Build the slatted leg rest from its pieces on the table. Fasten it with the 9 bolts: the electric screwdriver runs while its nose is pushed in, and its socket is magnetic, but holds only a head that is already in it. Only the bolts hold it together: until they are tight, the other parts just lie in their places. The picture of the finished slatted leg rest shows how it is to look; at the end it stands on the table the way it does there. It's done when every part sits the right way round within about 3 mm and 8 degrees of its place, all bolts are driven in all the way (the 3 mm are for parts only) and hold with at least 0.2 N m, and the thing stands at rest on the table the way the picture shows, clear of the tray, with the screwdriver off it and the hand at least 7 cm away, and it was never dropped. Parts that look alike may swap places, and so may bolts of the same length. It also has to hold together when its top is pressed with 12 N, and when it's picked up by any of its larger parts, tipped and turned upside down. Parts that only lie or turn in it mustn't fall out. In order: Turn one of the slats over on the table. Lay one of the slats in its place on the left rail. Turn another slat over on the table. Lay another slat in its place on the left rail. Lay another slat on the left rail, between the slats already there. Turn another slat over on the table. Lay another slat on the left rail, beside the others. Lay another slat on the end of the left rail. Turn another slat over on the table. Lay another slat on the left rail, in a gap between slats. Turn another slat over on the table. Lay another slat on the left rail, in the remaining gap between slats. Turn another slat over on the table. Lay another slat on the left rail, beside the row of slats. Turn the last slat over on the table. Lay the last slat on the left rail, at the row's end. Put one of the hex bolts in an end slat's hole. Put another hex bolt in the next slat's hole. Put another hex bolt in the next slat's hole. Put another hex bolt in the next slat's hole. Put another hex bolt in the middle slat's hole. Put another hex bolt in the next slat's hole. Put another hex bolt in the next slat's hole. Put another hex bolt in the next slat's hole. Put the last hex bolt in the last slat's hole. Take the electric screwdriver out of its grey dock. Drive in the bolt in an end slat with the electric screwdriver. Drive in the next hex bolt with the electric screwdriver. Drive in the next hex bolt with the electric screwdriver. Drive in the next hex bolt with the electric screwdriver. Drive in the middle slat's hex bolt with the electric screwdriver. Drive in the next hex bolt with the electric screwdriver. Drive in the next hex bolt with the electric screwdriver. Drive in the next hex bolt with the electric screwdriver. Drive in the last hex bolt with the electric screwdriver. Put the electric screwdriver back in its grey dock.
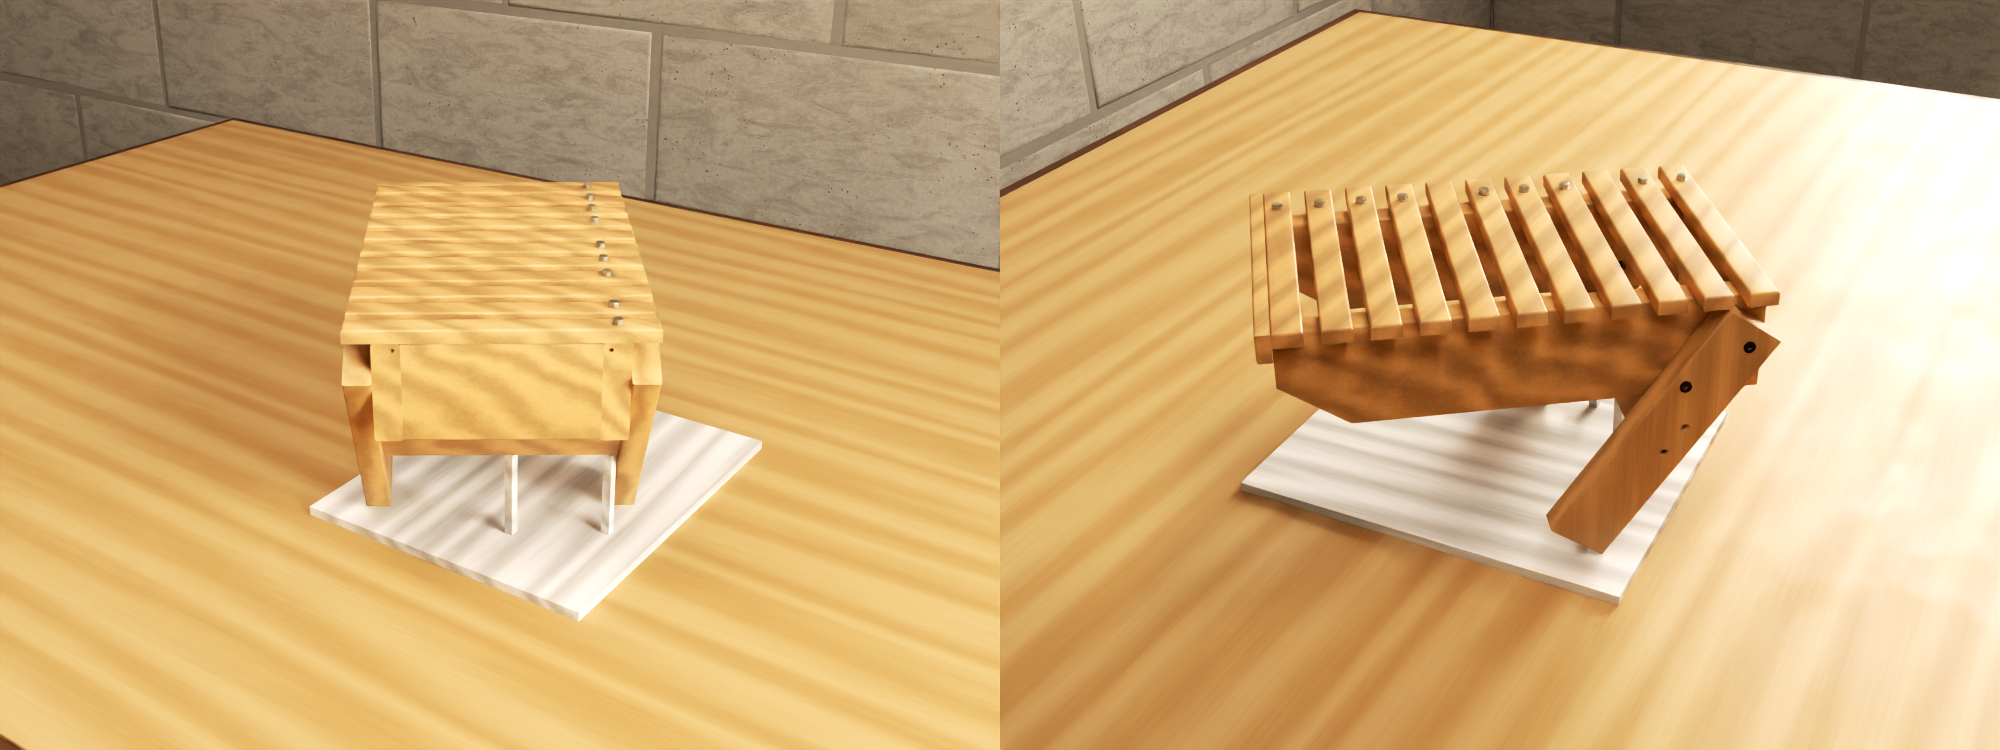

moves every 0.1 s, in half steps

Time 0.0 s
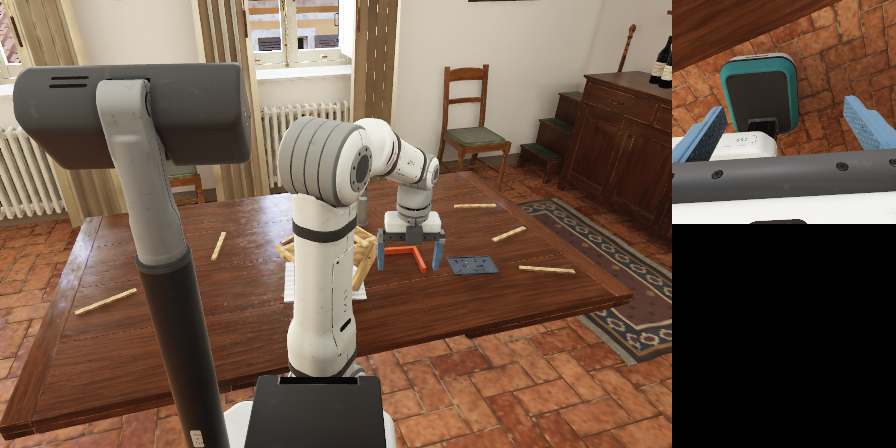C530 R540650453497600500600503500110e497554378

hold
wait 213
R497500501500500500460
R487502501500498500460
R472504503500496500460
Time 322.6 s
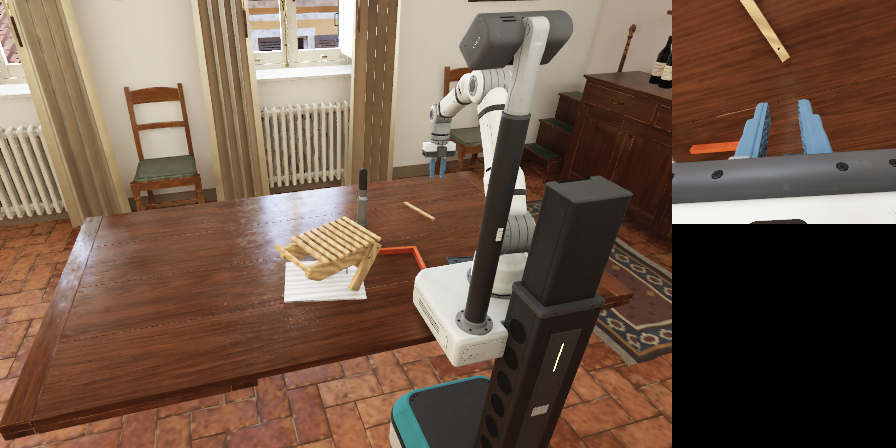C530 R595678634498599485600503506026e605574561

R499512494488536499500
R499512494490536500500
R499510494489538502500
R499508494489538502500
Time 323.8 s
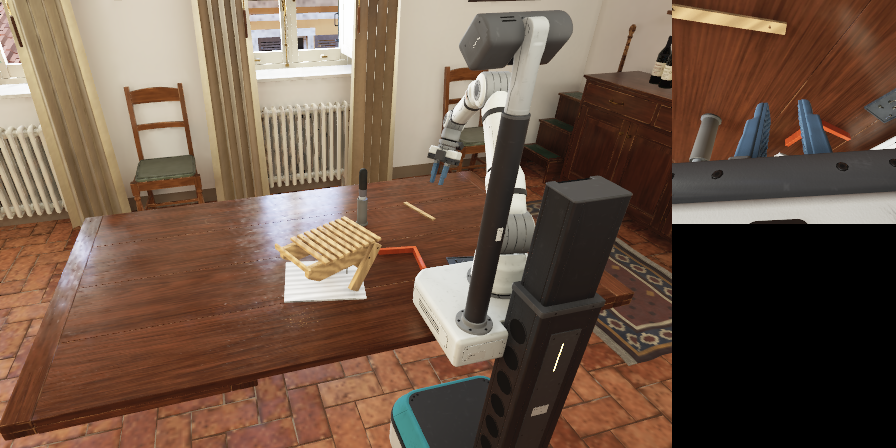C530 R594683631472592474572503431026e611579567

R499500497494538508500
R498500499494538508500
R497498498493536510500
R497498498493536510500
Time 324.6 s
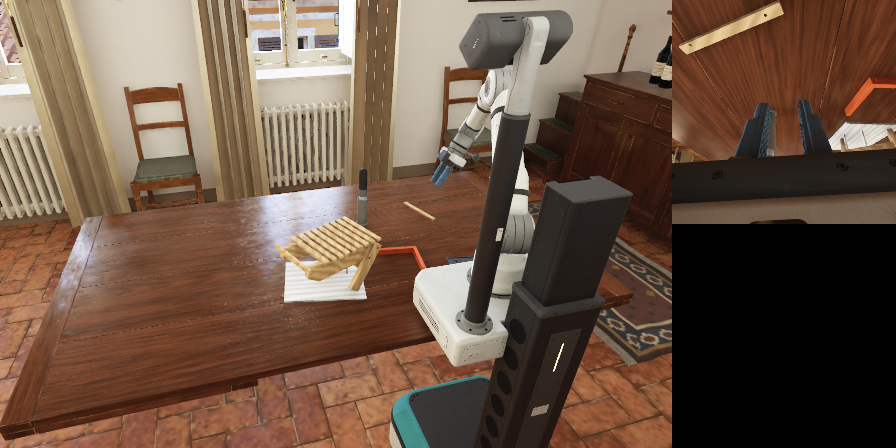C530 R593683631449585490525503403026e617577564

R498506499499536512500
R498510499499536512500
R500514500498538511500
R498514499499538512500
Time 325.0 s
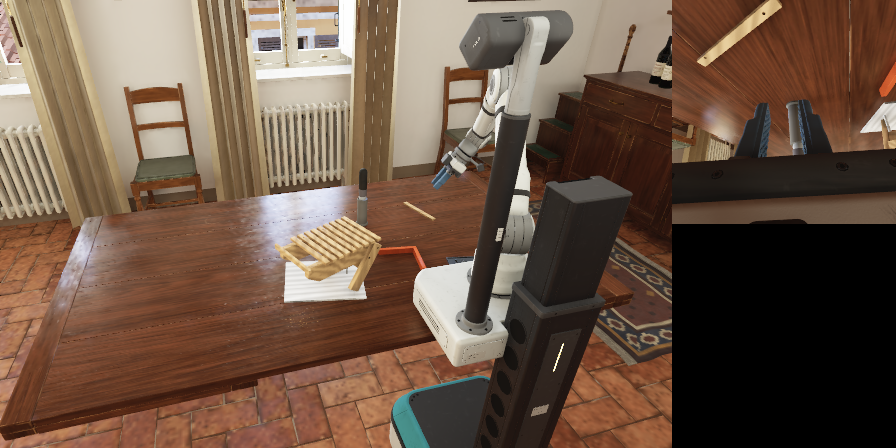C530 R593685631441581504497503400026e620575561

R500518500502536511500
R502522501502536511500
R501524503500538510500
R501526503503538509500
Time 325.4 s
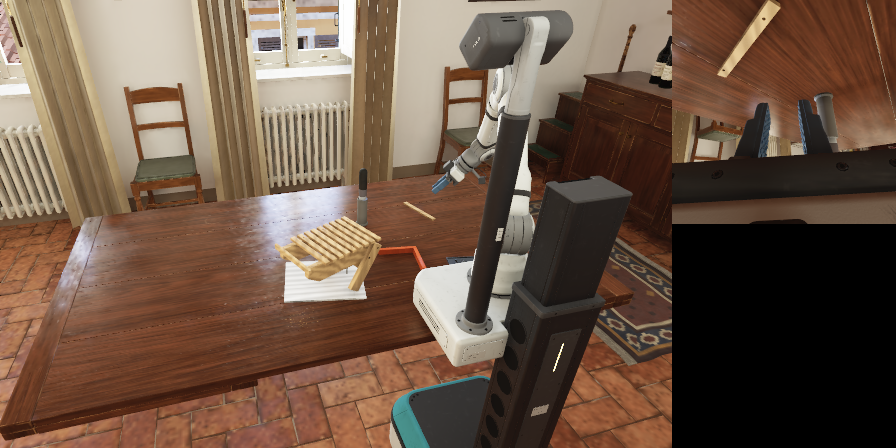C530 R593690632438576522470502405026e621574560

R499528504505536511500
R501530506505536511500
R502532504506536509500
R503532502506536509500
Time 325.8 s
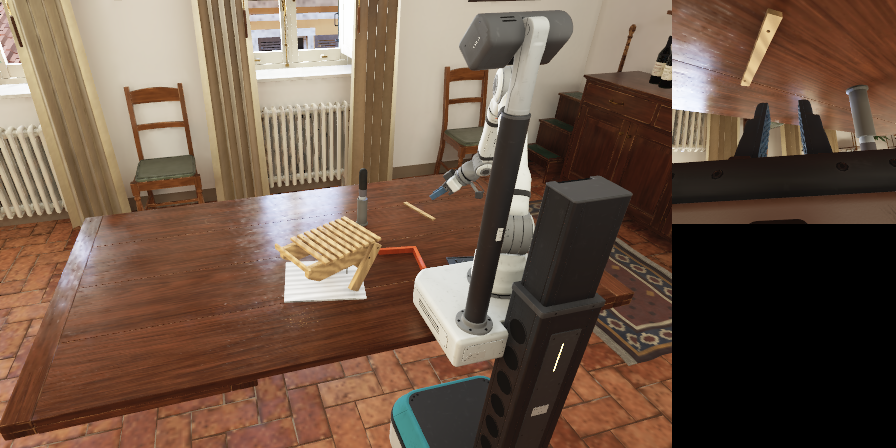C530 R593697633441570541446503416026e622575561

R504532501504536508500
R506534502506534506500
R504534501507534507500
R504534501507532507500
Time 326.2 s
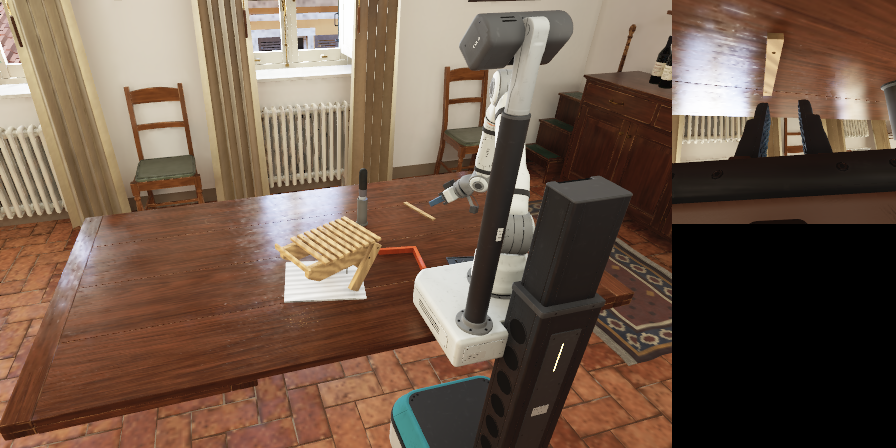C530 R594704633450565557426502432026e621578565

R505532503507530504500
R507536504505526503500
R505544503505518503500
R502546501503510502500
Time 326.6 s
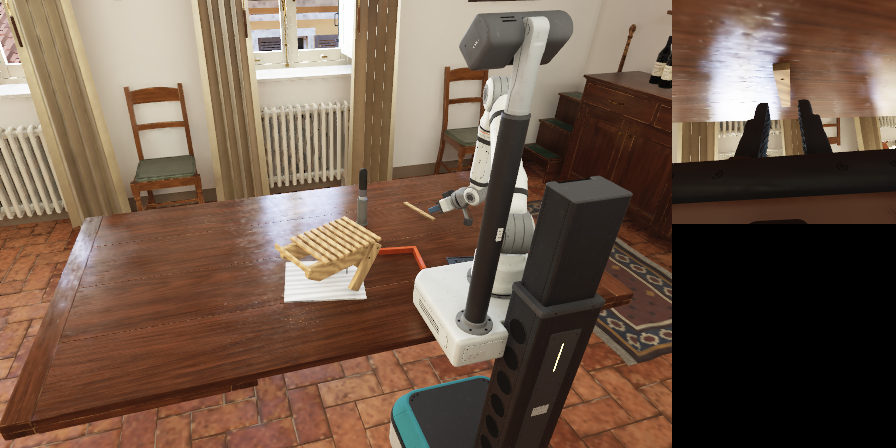C530 R596712634458561567416503445026e620584571

R500534500
R500518500
R501508498
hold
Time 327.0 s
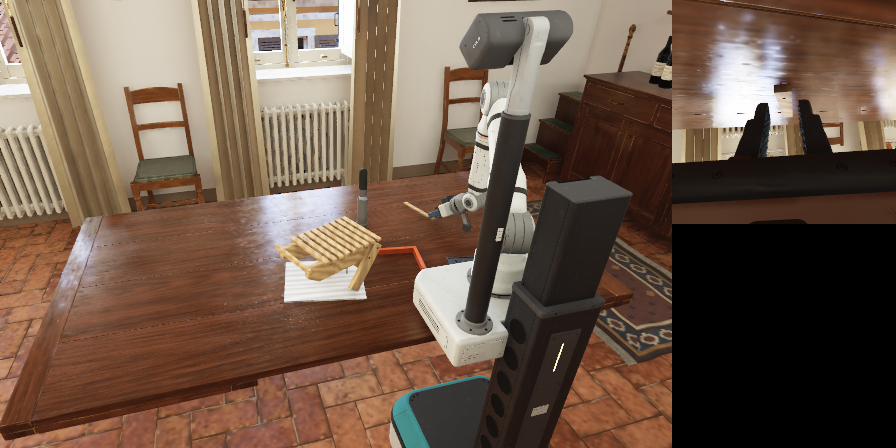C530 R596716634459561567416503446026e620588576

hold
R500498500
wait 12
R500502500
R497508501
R497512501
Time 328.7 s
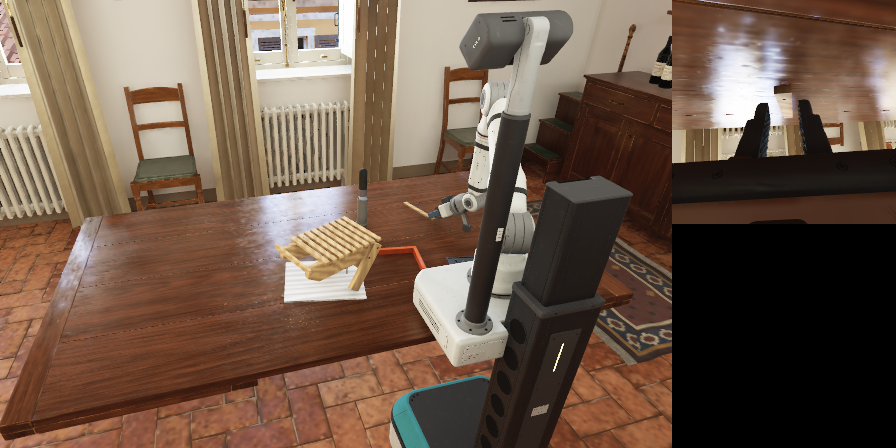C530 R595717634459561567416503446026e619588576

R499510502
R500508500
R500506500
R500504500
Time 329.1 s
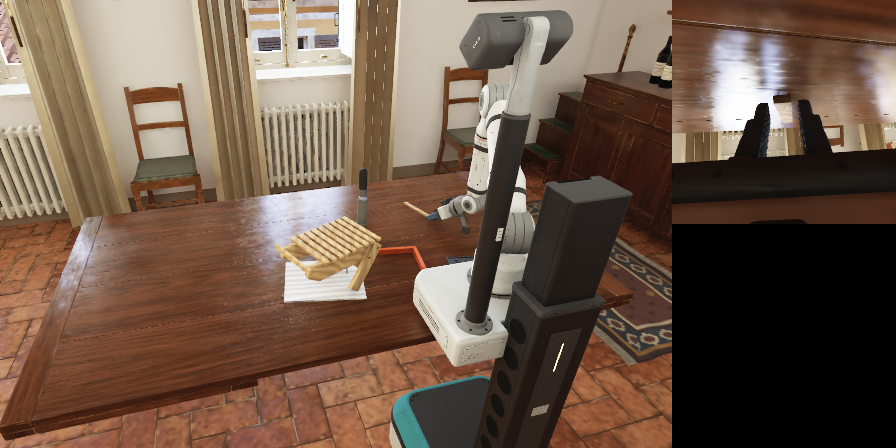C530 R595719634459561567416503446026e619590578

R500502500
hold
hold
R500500500500500500486
hold
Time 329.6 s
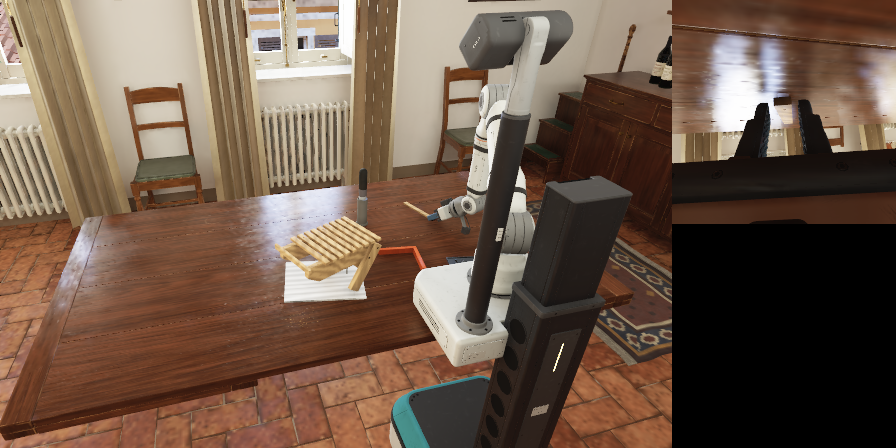C530 R595719634459561567416503446025e619590578

hold
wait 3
R500498500500500500496
hold
hold
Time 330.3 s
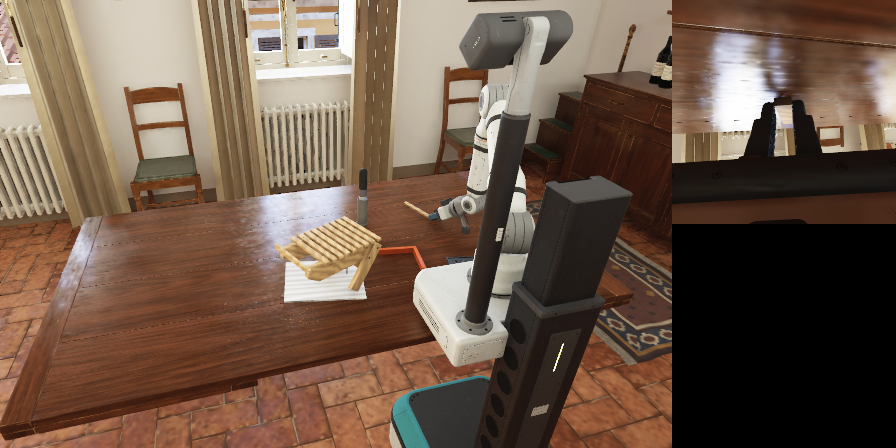C530 R595719634459561567416503446015e619590578

R500500500
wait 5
R500494500
R499480502498498499500
R496470502497492498500
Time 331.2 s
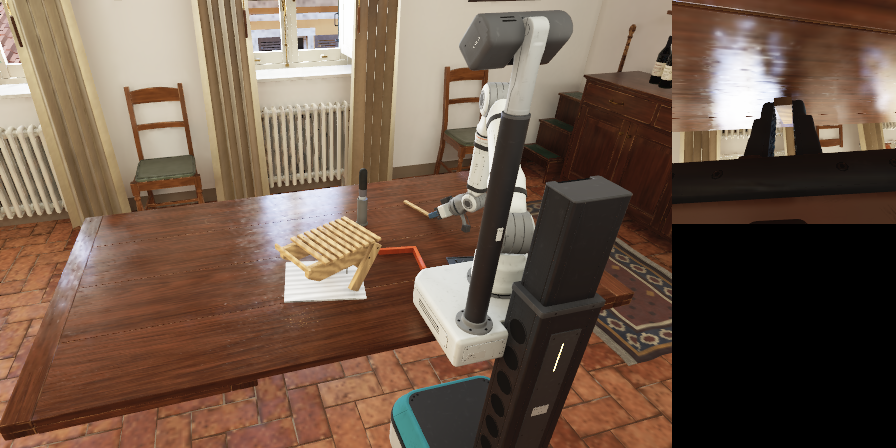C530 R595717634458562566417503445015e619589576

R495470504492484494500
R496472507487478491500
R498474511486476488500
R498474513487474487500
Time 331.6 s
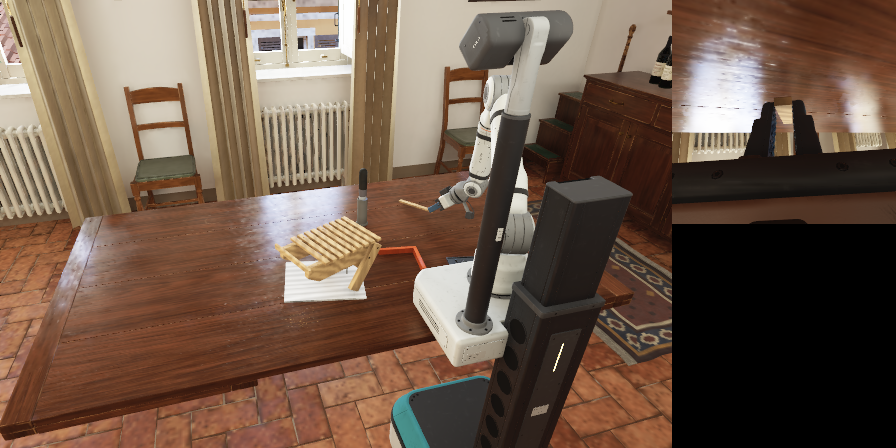C530 R594711636453570554427503432015e619583571

R497478515489476488500
R498478513489478488500
R499478512489478488500
R500478510489476488500
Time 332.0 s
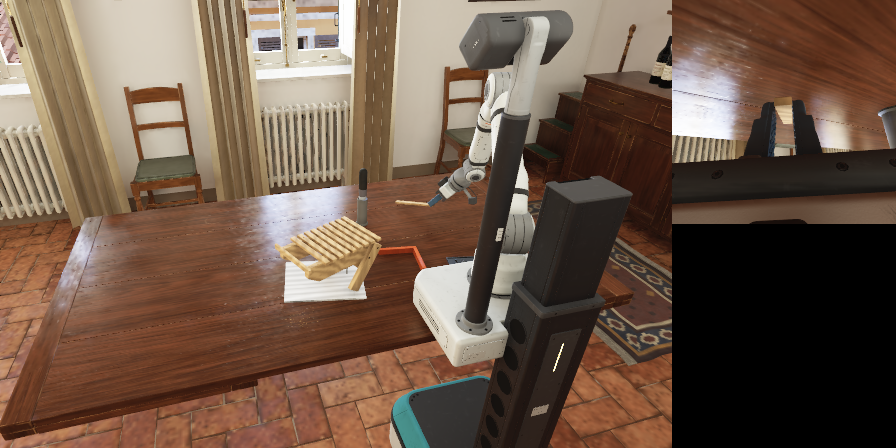C530 R594706638452578540439503420015e619580568

R500480507492476487500
R500478507492476487500
R499474509491474484500
R499472512491472482500
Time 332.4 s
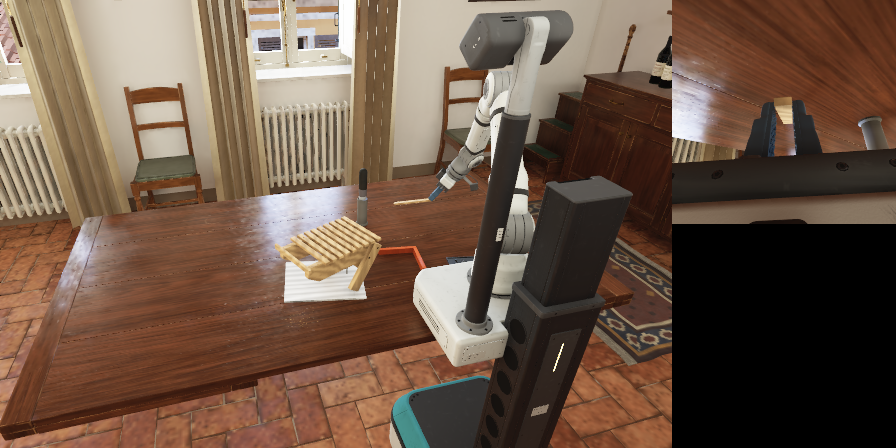C530 R594701640455585526456503410015e617579566

R499474512491470482500
R499476512492470480500
R501476513493470478500
R498474513495468479500
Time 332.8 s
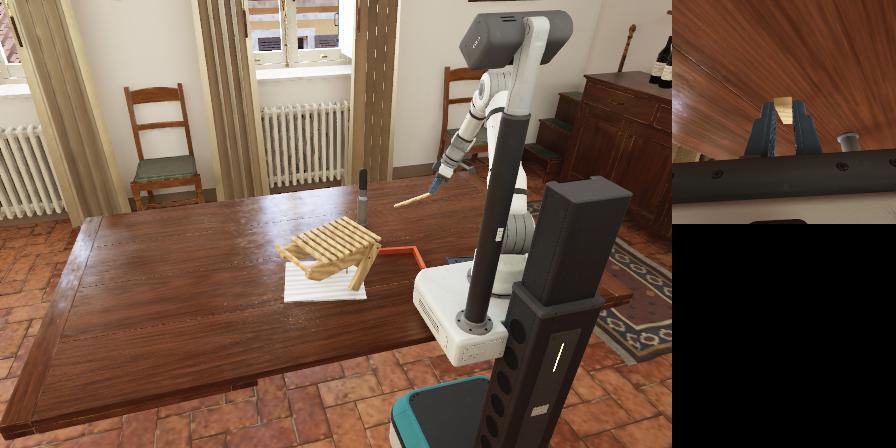C530 R594696643464593512477503403015e614579567

R500474514496468478500
R502476516497470479500
R502478516498470477500
R501480513500470478500
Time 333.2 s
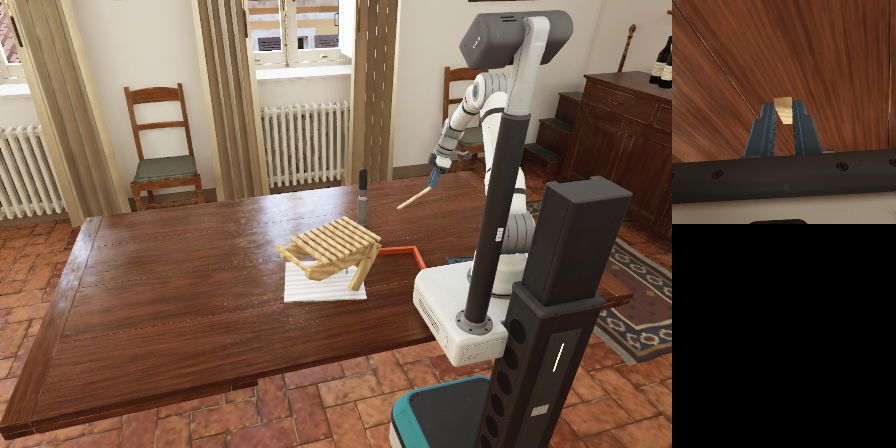C530 R594691646478597503500503400015e611580568

R501482513500470478500
R501482513502470479500
R499480512503468478500
R499478512505468479500
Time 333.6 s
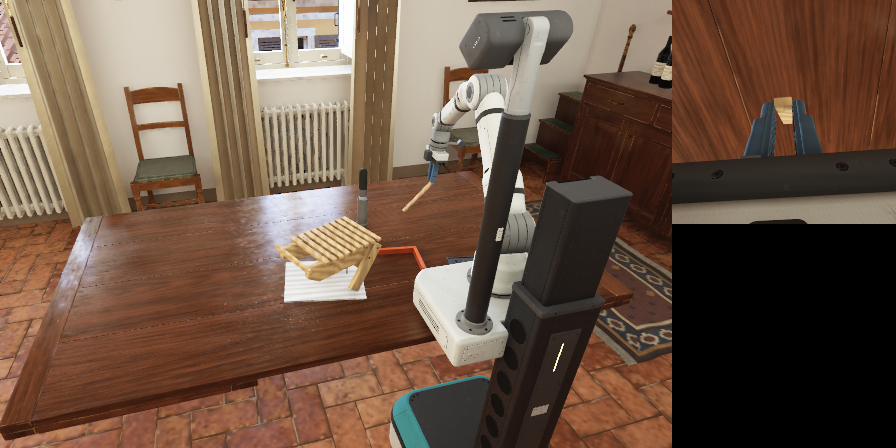C530 R594687649493600501524503403015e606581569

R500478514506470480500
R503480517506470480500
R503482517507470478500
R502484516509470480500
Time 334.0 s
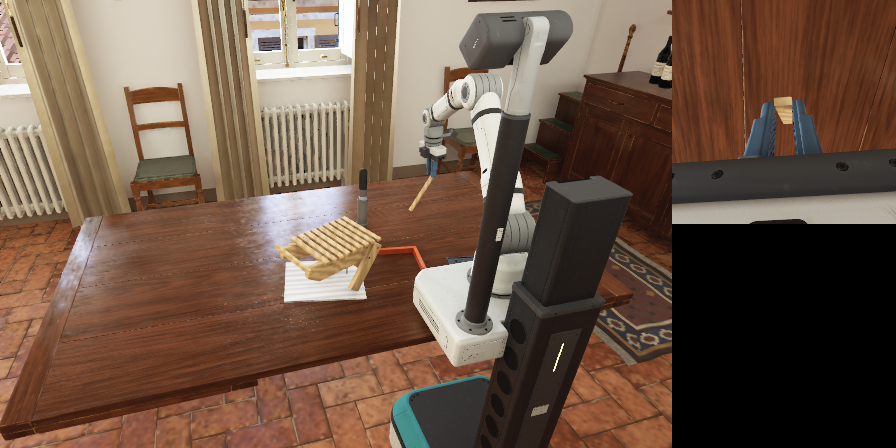C530 R594683652507600507545503411015e603581568

R502486516511470481500
R502488516512470482500
R500490517512468482500
R500492517514468483500
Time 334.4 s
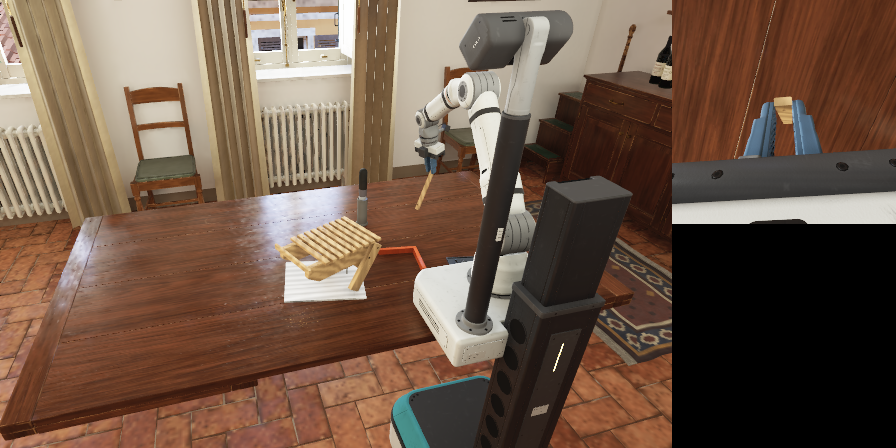C530 R595680656518597518565502424015e600579566

R502494516516470484500
R503494514515470486500
R503494514515470486500
R502494516517470485500
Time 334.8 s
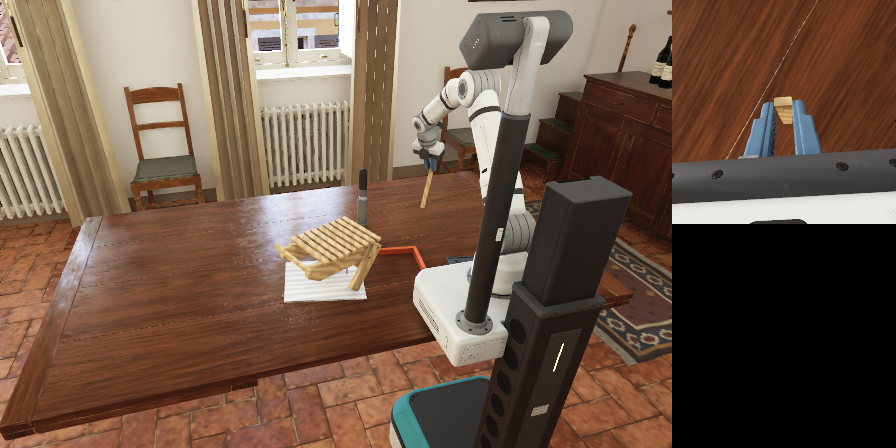C530 R595679660522592533580502440015e599577563

R500494517519470486500
R499494519521474487500
R500498522523480487500
R499500523525486488500
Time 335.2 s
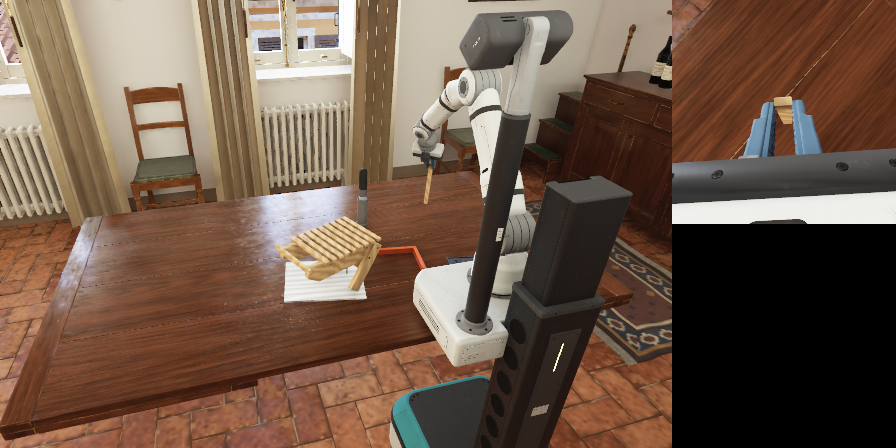C530 R595679664524583551590502455015e598575560

R498500521523492487500
R498502518522496488500
R497504512522498488500
R495508504522500488500
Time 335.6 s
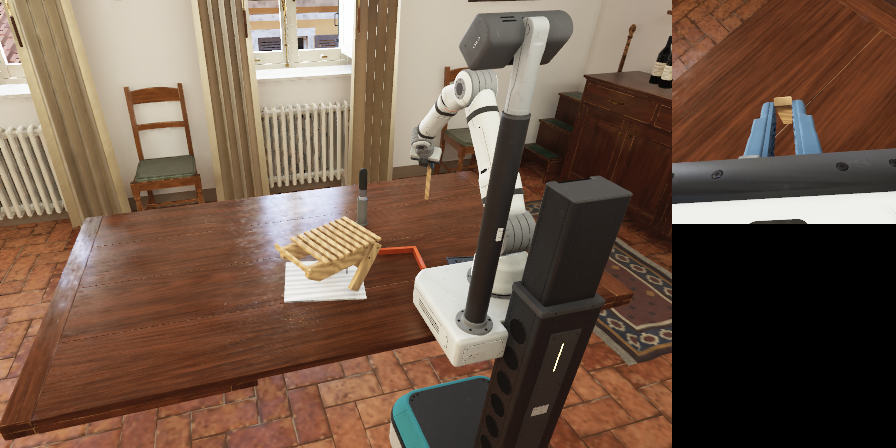C530 R594679667529571564591501458015e596576561

R488512489521500490500
R480516472517500492500
R472522452512500493500
R466526436503500499500
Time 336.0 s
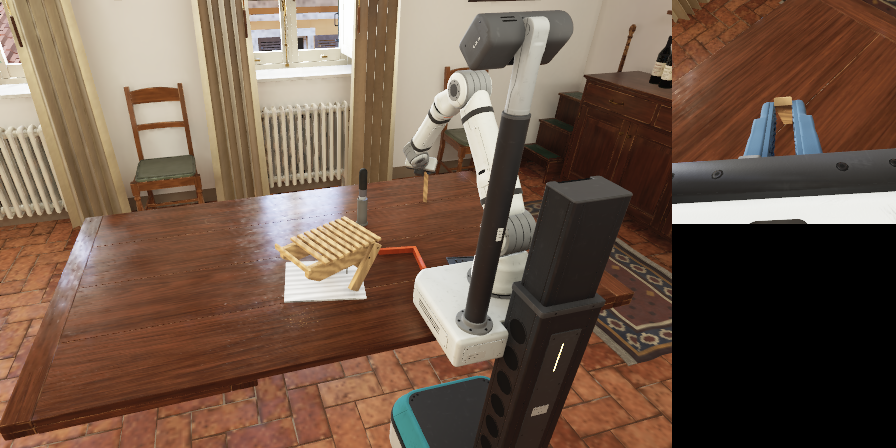C530 R590683660532562572591501459015e592577560

R462532424488500507500
R466540422475500512500
R469544428468500515500
R471544439466500515500
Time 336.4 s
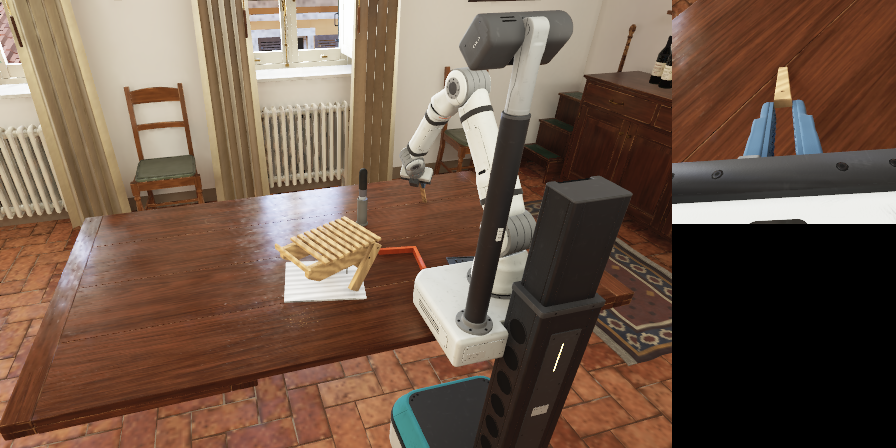C530 R582691644526575560591501459016e589574556

R476544453467502516500
R481542463469502518500
R484538470470500516500
R486536474471498514500
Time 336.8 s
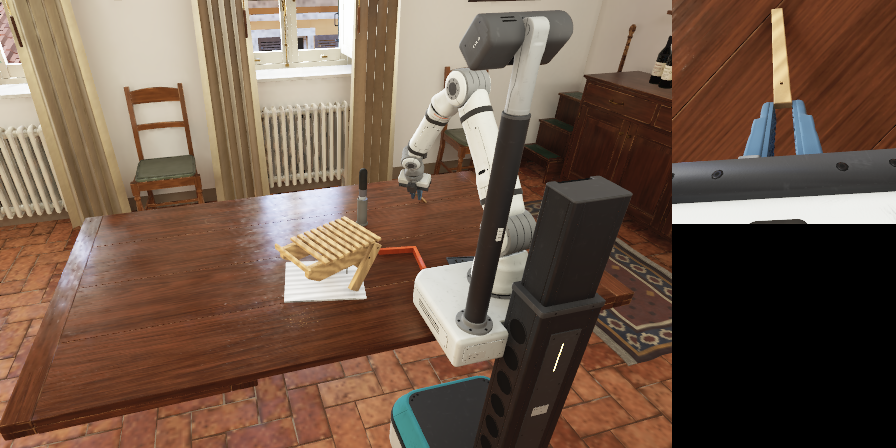C530 R578700636518589542591502458016e589575557

R487538477474500514500
R490540479474500514500
R492542480471500514500
R492546483471500514500
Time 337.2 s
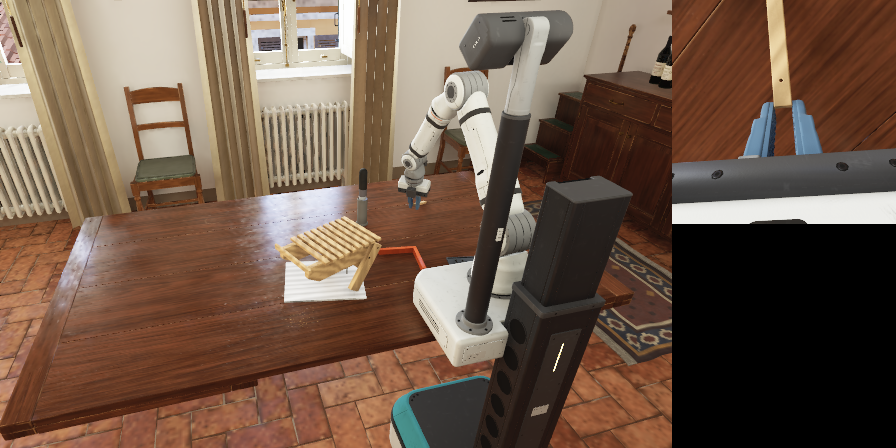C530 R576709632509597523590502457016e590578562

R492552483471500514500
R493552486474500514500
R495546489477500513500
R497534493483500510500
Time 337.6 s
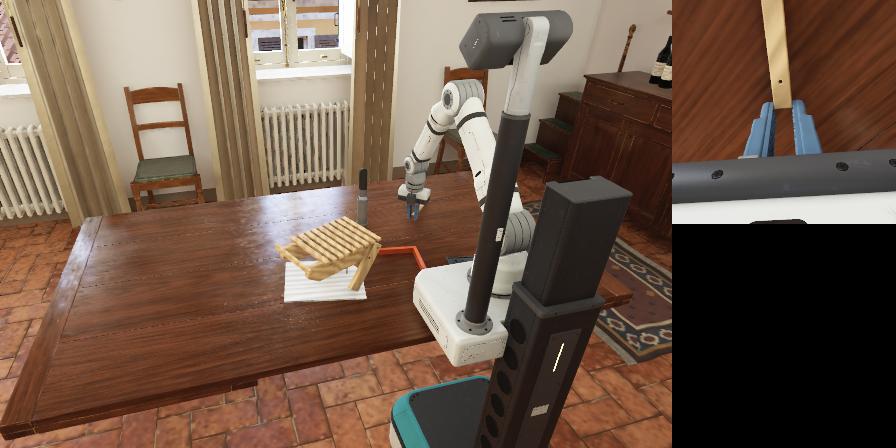C530 R575719629499600505590503457015e591586570

R499522497488500507500
R501512498
hold
R501500498499500502514
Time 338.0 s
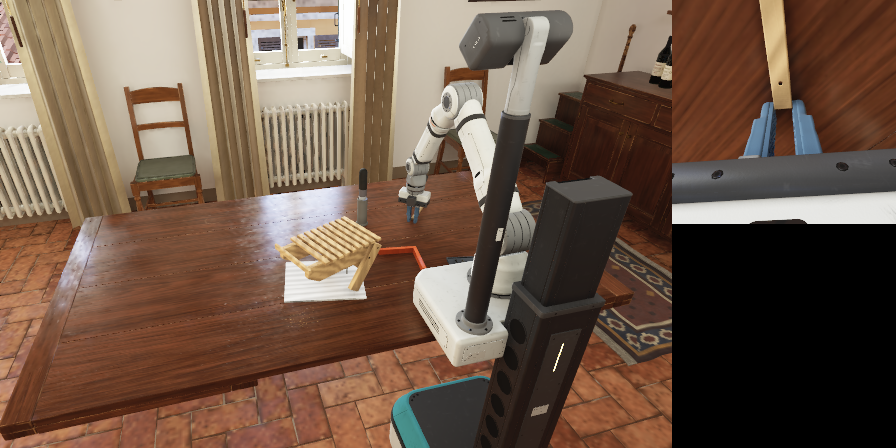C530 R575722629497600501590503457015e591588573

R500498500499500502513
R500498500500500500500
hold
hold
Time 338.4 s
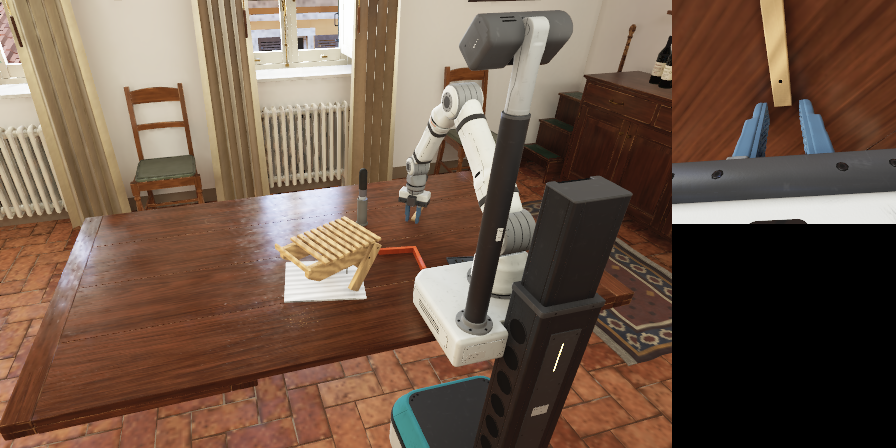C530 R575722629497600501590503457028e592588573

R500500500
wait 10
R500492500
R500484500
R505478513
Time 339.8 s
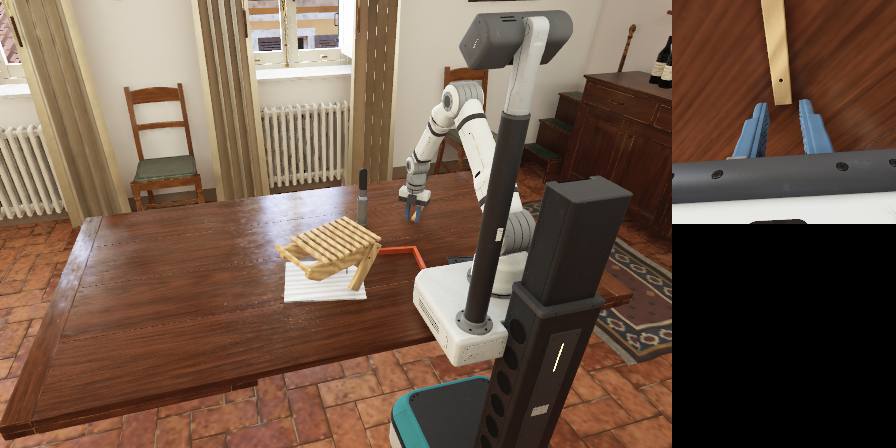C530 R575720629497600501590503457028e592587572

R513480528
R517488538
R520496538
R516498530
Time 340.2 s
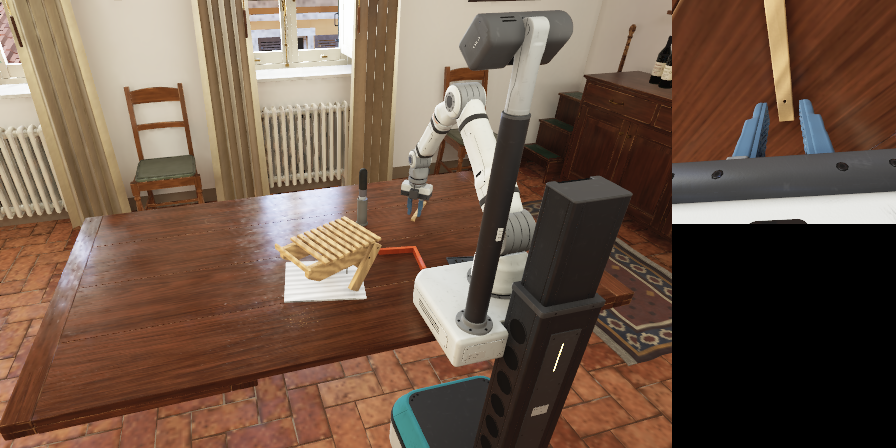C530 R578717636497600501590503457028e594589574

R509498518
R503500507
R501500503
hold
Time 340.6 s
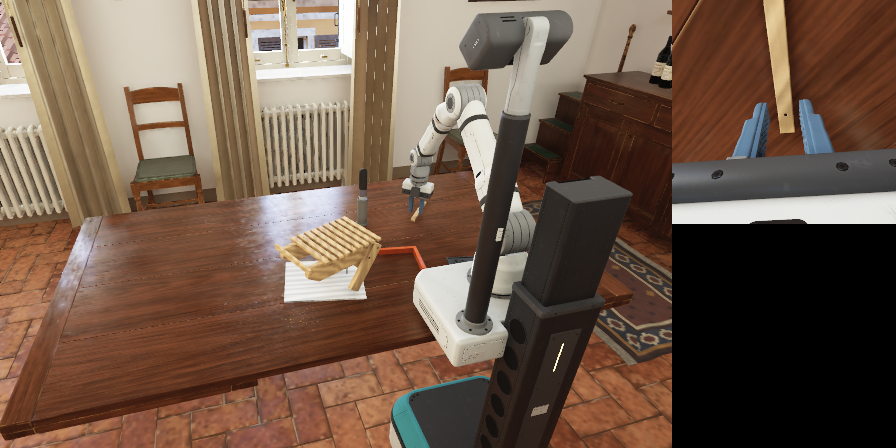C530 R579717638497600501590503457028e595590575

hold
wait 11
R502504501
R502510501
R501516503500498500500
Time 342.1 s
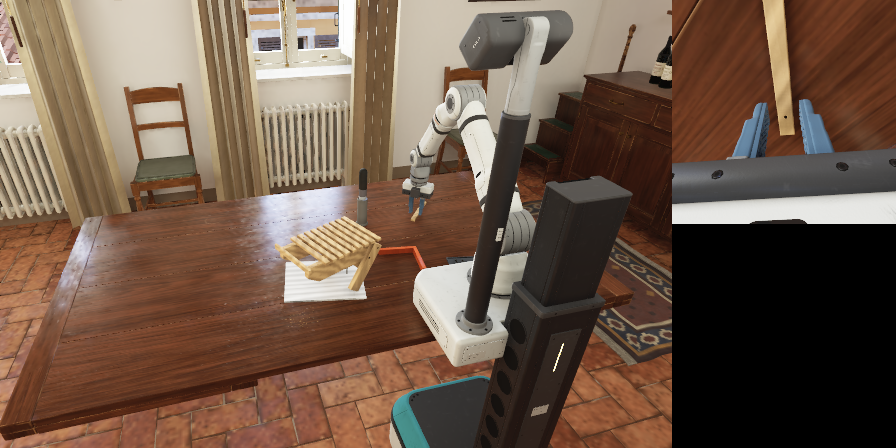C530 R579718638497600501590503457028e595590576

R499516502
R499512502
R500508500
R502504501
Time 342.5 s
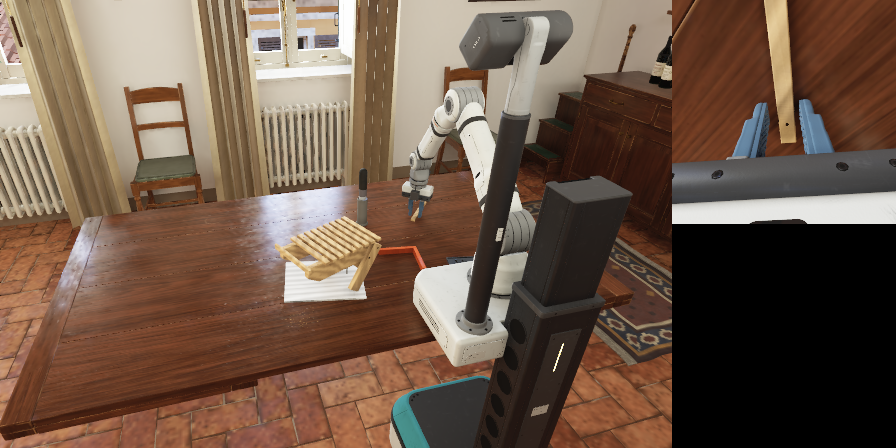C530 R579721639497600501591503458028e594592577

hold
hold
R500500500500500500483
hold
hold
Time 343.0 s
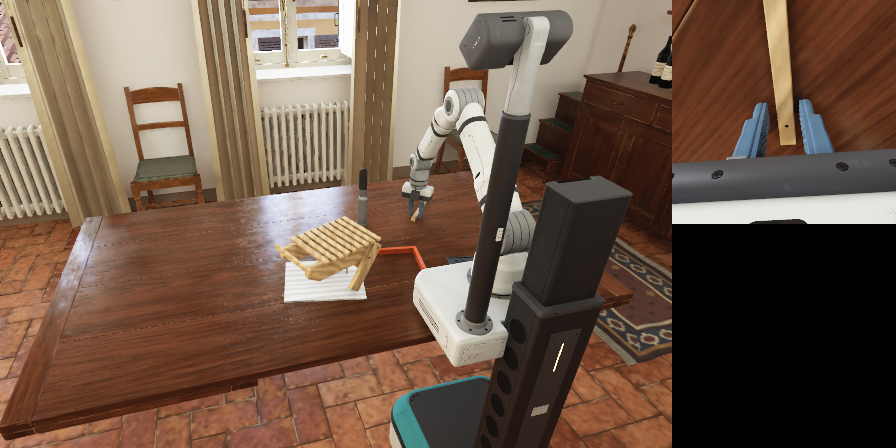C530 R579721639497600501591503458026e594592578

hold
hold
hold
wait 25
R501494498
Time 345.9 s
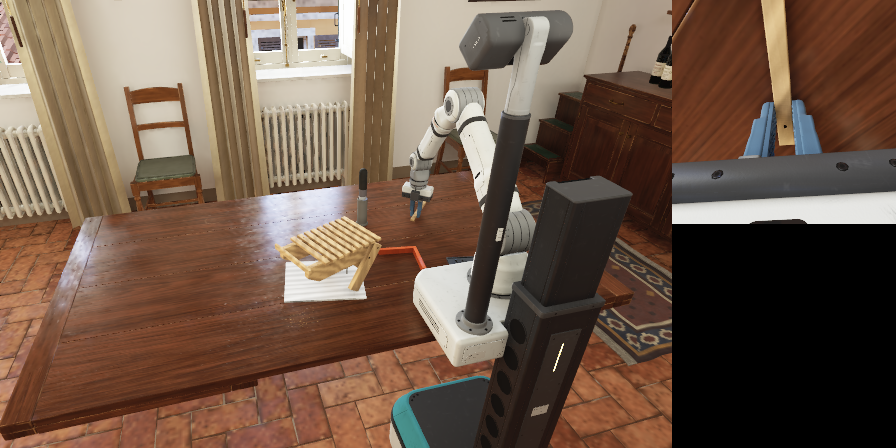C530 R579721639497600501591503458015e594592578

R501482498
R501464498
R498440499
R496418499
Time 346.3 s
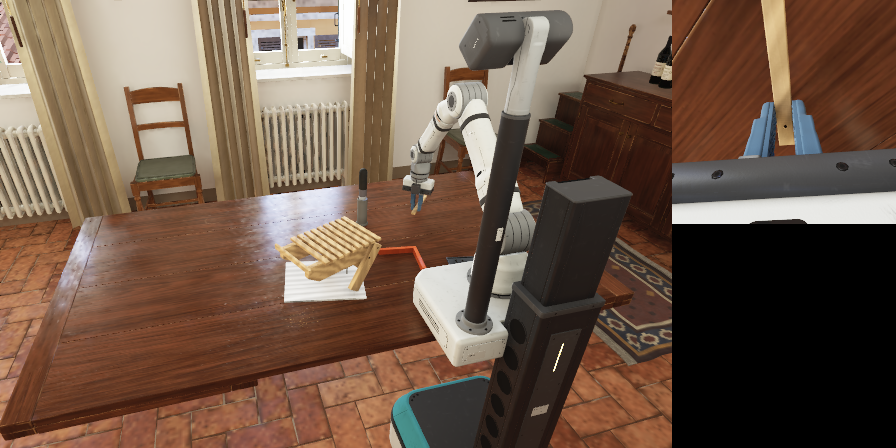C530 R579712639497600501591503458015e595588574

R494404501
R496398502
R499390502
R498384499500498500500
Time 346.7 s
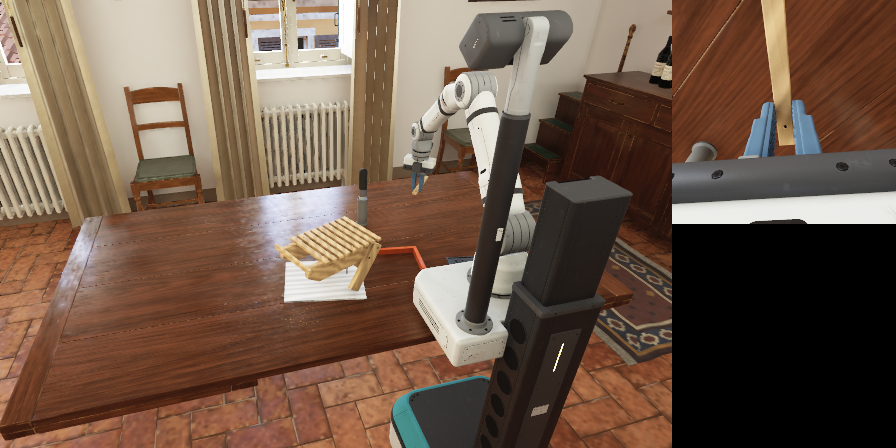C530 R578689639497600502591503458015e597579565

R494384494500492500500
R487392487498484499500
R474404478498474499500
R465422474500466500500
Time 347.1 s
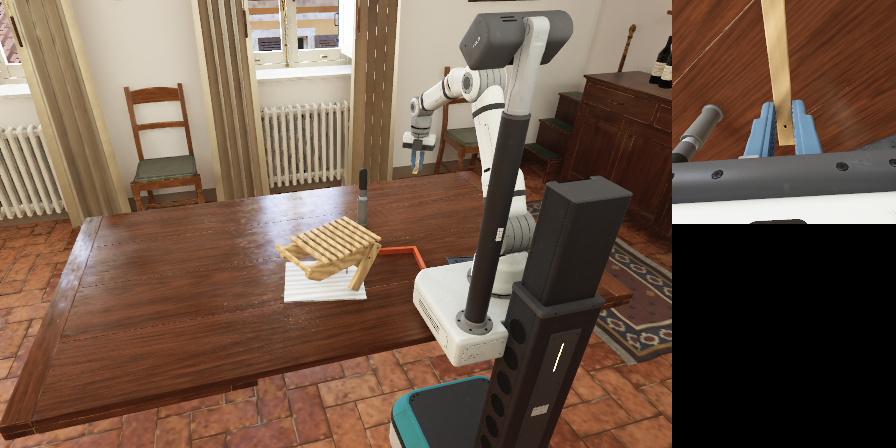C530 R575667635497600501596503471015e598571554

R459444472500462500500
R459464472500462500500
R460476470500462500500
R459480468499462502500
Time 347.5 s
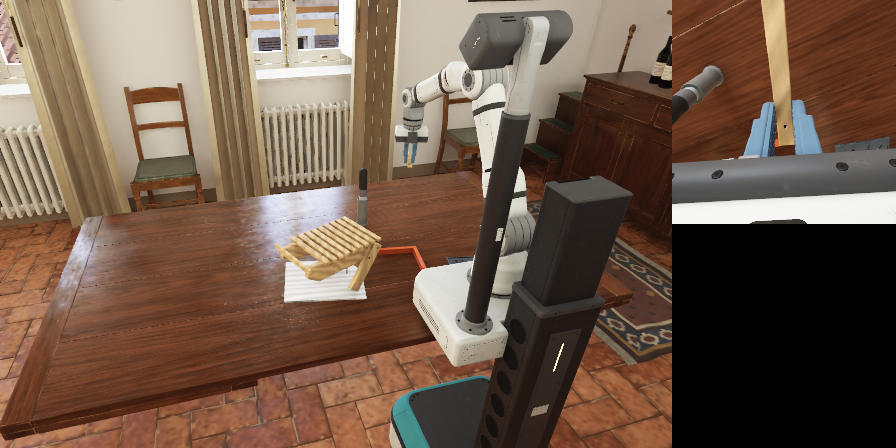C530 R566660629497600500600503499015e597567547

R459486468497462501500
R461490469500464500500
R460494470500464500500
R460496470500462500500
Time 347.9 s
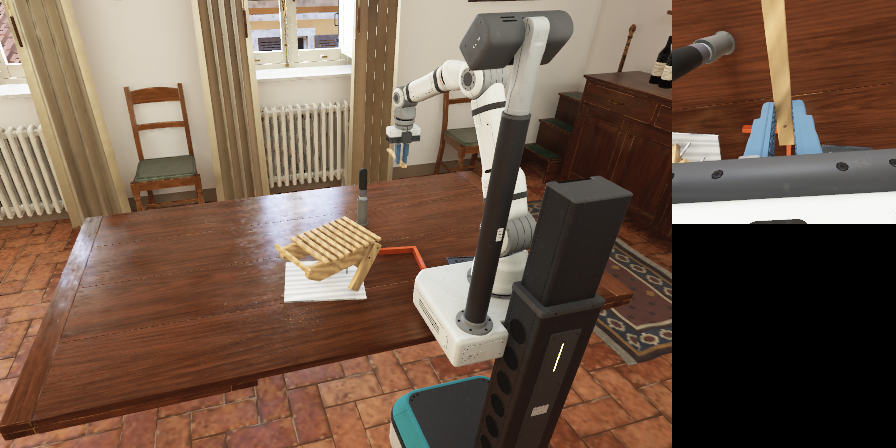C530 R557658622497600499596503527015e594565543

R459498472500462500500
R458498469500462500500
R460500470499462502500
R460502470499464502500
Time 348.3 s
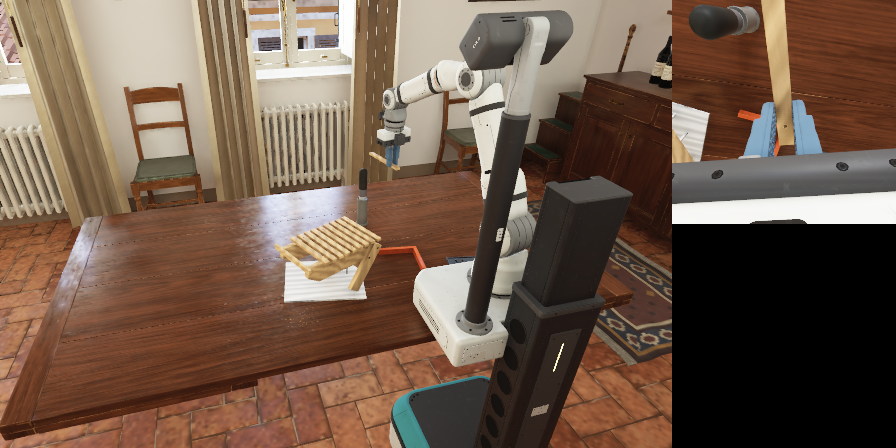C530 R548658616497600498585503552015e592565540

R460500473500464500500
R460498473500462500500
R461498471500462500500
R461500471500462500500
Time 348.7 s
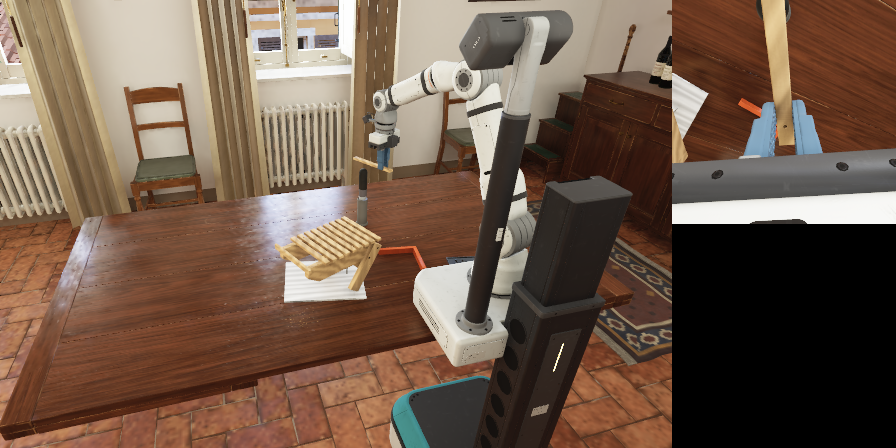C530 R540658610498600498567503574015e589564538

R460500470500462500500
R460500470499462502500
R461500471499464502500
R462498470500464500500
